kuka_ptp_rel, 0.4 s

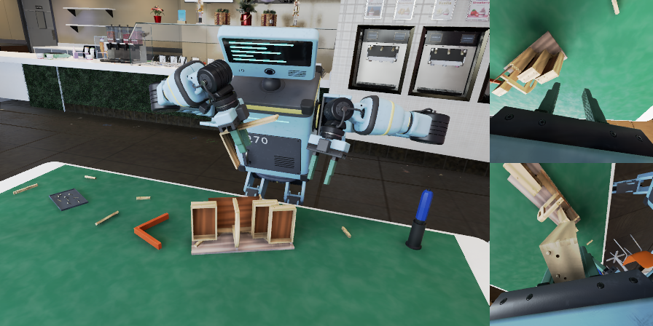R joints 134 14 -77 74 117 -93 -21, 512 19 1087, -18 37 -91, -98 -1 19, 32. L joints 131 64 -83 133 88 -85 51, 444 233 991, 36 -13 -92, 34 94 0, 43. Torso joints 359. Base. Camera 1344 276 1386, -89 -27 -38, -30 95 3

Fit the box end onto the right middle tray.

R: PTP_REL {A1 2.99, A2 3.36, A3 -3.45, A4 8.66, A5 -7.02, A6 -6.81, A7 -14.58}
R: GRIP(21.8)
L: PTP_REL {A1 -5.68, A2 6.64, A3 -5.71, A4 1.41, A5 -3.10, A6 1.22, A7 12.12}
L: GRIP(40.0)
SET_torso({t1 -2.9})
